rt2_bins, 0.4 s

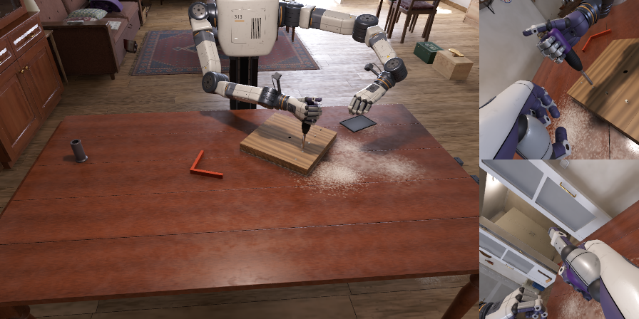R 664 236 248, 0 100 3, 100 0 -1, 0, tips 67 95 79, 22 46 81, 5 43 80, -11 39 78, -30 50 80. L 637 373 181, 11 -24 -96, -46 85 -26, 6, tips 17 -32 107, 18 -62 107, 7 -44 75, -10 -40 66, -21 -39 60. Base. Camera 1732 -163 856, -78 6 -62, 8 100 0

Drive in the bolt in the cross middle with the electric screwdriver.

0 128 128 130 128 128 128 255 128 128 128 128 128 128 128 128 128 128 128 128 128 128 128 128 128 128 128 128 128 240 128 128 128 128 128 128 128 128 128 128 128 128 128 128 128 128 128 128
